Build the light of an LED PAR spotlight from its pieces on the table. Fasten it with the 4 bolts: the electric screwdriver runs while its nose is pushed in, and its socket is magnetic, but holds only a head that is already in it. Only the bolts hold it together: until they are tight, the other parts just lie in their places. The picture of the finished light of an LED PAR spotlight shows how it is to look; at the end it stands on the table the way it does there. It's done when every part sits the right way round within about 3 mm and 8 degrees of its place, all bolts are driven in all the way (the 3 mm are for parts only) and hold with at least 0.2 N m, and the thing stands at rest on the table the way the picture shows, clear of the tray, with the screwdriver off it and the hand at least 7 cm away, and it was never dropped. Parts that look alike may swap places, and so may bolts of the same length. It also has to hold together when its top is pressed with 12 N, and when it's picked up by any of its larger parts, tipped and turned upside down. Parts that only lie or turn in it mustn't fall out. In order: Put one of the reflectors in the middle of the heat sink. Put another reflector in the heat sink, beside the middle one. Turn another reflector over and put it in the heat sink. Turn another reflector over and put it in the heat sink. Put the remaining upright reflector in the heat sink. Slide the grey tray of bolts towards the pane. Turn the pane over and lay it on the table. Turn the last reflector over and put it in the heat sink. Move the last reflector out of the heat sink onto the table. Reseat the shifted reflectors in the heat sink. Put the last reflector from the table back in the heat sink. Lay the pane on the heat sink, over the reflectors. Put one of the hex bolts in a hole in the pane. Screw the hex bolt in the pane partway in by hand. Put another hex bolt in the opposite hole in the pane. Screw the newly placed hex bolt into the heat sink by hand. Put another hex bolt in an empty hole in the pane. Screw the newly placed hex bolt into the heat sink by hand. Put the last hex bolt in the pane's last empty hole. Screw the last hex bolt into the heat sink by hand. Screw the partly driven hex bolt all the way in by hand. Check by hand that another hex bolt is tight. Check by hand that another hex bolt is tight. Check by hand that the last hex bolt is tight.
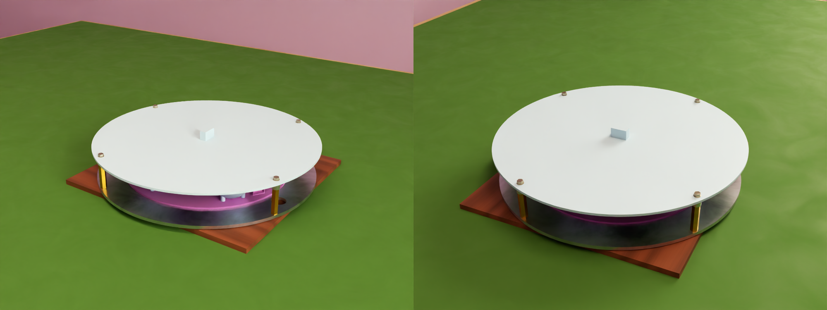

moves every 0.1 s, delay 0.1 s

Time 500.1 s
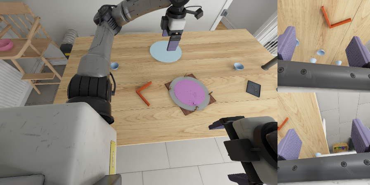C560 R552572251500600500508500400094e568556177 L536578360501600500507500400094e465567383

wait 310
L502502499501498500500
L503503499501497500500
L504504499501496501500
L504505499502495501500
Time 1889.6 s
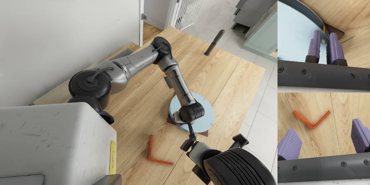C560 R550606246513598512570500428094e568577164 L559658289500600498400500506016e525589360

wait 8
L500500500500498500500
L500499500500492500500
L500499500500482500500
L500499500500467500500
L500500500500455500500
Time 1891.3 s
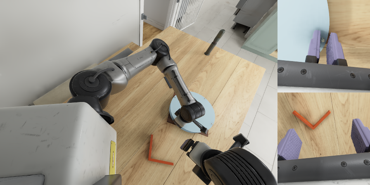C560 R550605246513598512570500428094e568577164 L560657289501600499432500427016e523593360

L500501500500449500500e497507500
L500500501500450500500
L500500501500449500500
L500500500500449500500
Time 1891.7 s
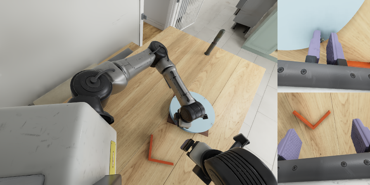C560 R550605246513598512570500428094e568577164 L560657289501600500499500400016e521596360

L500501499500450500500e497507499
L500500500500450500500
L500500500500449500500
L499500500500449500500
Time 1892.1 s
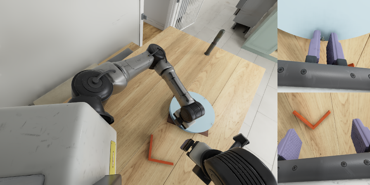C560 R550605246513598512570500428094e568577164 L560658290501600500565500424016e519600360

L500500500500449500500e497508499
L500500500500455500500
L500500500500474500500
L500500499500491500500
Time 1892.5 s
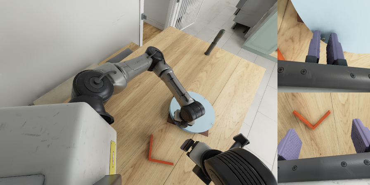C560 R550605246513598512570500428094e568577164 L559657290500600501598500481016e518603359

hold
hold
hold
hold
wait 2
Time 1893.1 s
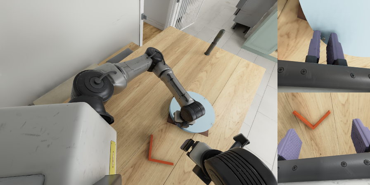C560 R550605246513598512570500428094e568577164 L559658290500600501599500483016e518603359

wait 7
L500500500500500500484
hold
L499500500
hold
hold
hold
L500500500500502500500
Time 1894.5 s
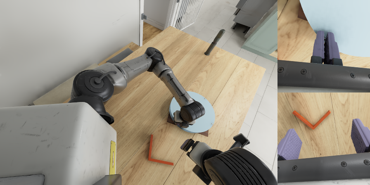C560 R550605246513598512570500428094e568577164 L559657290500600501599500483005e518603359

L500501500500520500500
L499502500500541500500
L499502500500553500500e505489501
L500502500500556500500
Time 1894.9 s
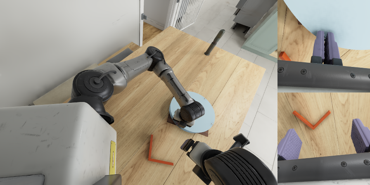C560 R550605246513598512570500428094e568577164 L559658289501600501580500440005e519600360

L500502500500557500500
L500502500500556500500
L500502500500557500500
L500502500500557501500e506489500
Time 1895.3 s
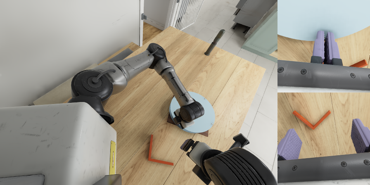C560 R550605246513598512570500428094e568577164 L559658289502600500512500401005e520597360

L500502500500557500500
L500502500500556500500
L500502499500557500500
L500501499501557501500e507490498
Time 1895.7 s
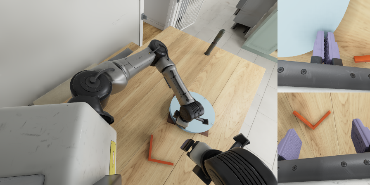C560 R550605246513598512570500428094e568577164 L559657289502600498437500422005e522593361

L500502499501557501500
L500502499500557500500
L500502499499556500500
L501502499500556500500e505490499
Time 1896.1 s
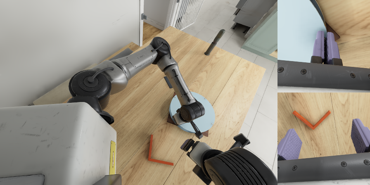C560 R550605246513598512570500428094e568577164 L559657289500600498400500493005e524589360

L500501499500556500500
L500501499500556500500
L500501498500556500500
L500501498500556500500e506491497
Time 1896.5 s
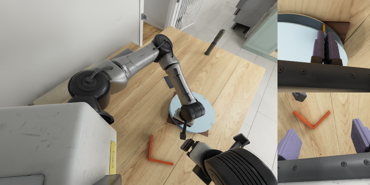C560 R550605246513598512570500428094e568577164 L559658289499600499425500566005e526585360

L500502498500556500500
L500502498500556500500
L500501498500557500500
L499501498499556500500e505490497
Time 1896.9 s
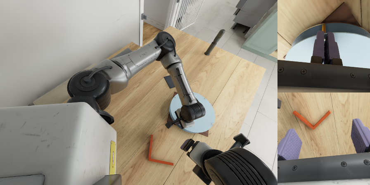C560 R550605246513598512570500428094e568577164 L559657289499600500496500600005e528582358

L499501498499556501500
L499501499500554501515
L499501499500536500511
L499501499500515500500
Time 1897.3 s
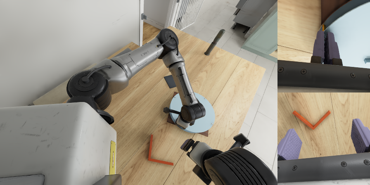C560 R550605246513598512570500428094e568577165 L559658289498600500562501579009e530578358

hold
L501500500500498500500
L500499501500482500500
L499499501500464500500
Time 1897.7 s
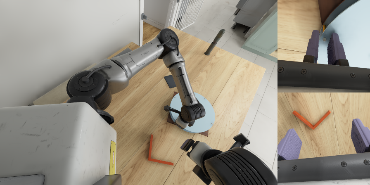C560 R550605246513598512570500428094e568577165 L559658289498600500556501583018e530579358

L499499501500453500500
L500500500500452500500e496506502
L500500500500452500500
L500500500500451499500
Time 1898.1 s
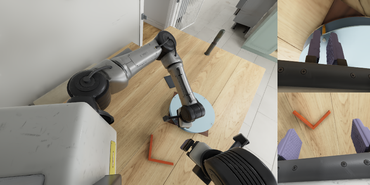C560 R550606246513598512570500428094e568577164 L558658289498600499492501600016e528582359

L500501500500451499500
L500500500500451500500e498506501
L501500500500451500500
L500500500500452500500
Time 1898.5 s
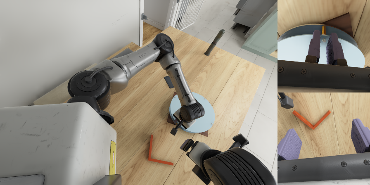C560 R550605246513598512570500428094e568577164 L559658289499600498429501571016e526585359

L499500500500452500500
L500500500500454500500
L501500500500469500500
L501500500500487500500
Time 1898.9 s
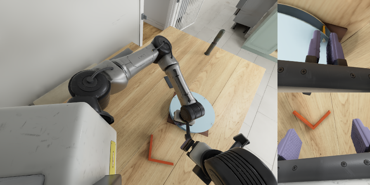C560 R550605246513598512570500428094e568577165 L559658289500600498402500518016e525588360

hold
L500500500
hold
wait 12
L500500500500498500500
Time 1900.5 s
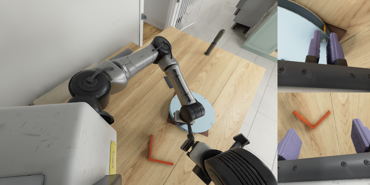C560 R550605246513598512570500428094e568577164 L559658289500600498401500517016e525588360

L500500500500492500500e501498500
L500500500500482500500
L500500500500466500500
L499500500500454500500
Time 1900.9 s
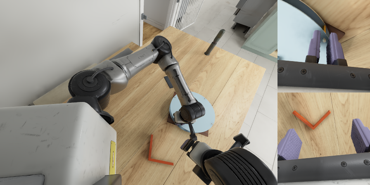C560 R550605246513598512570500428094e568577164 L559657289500600498400500490016e524589360

L499500500500448500500
L500500500500447500500e497506501
L501500500500447500500
L501500500500447500500
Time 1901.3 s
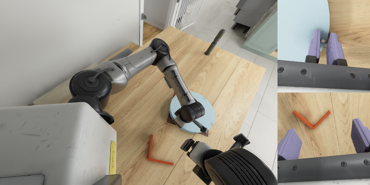C560 R550605246513598512570500428094e568577165 L560657289501600499434500425016e523592360

L500500500500448500500
L500500500500448500500
L500500500500448500500e496506500
L499501500500447500500
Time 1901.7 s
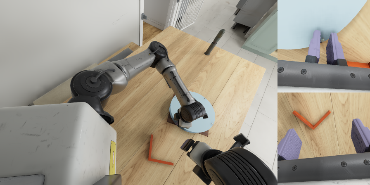C560 R550605246513598512570500428094e568577165 L560658289501600500502500400016e521596360

L500500500500447500500
L500500500500447500500
L500500500500448500500e497507500
L500500500500448500500
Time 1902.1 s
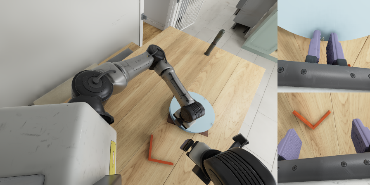C560 R550605246513598512570500428094e568577164 L560658289500600501570500429016e520600360

L500500500500447500500
L500500500500453500500
L500500500500473500500
L500500500500491499500
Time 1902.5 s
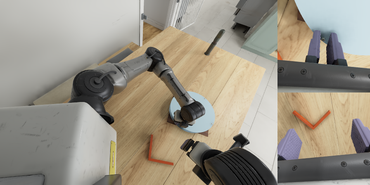C560 R550605246513598512570500428094e568577164 L560658290499600501598501482016e518603359

hold
L500500500500500500500
hold
hold
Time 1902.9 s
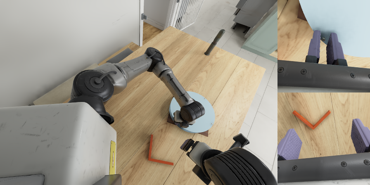C560 R550605246513598512570500428094e568577164 L560658290500600501599500484016e518603359

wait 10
L500500500500500500484
hold
hold
hold
hold
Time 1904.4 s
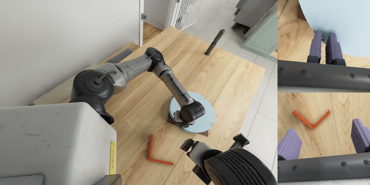C560 R550605246513598512570500428094e568577164 L560658290500600501599500483006e518603359

hold
hold
L500500499500514500500
L499501499500536500500e505492501
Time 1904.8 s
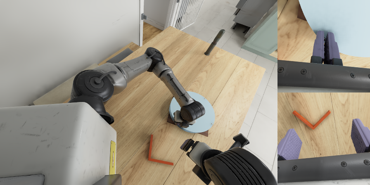C560 R550605246513598512570500428094e568577164 L560658290500600501597500477005e518603359

L499501499500551500500
L499501499500556500500
L499501500500556500500
L499501500500556500500e504489501
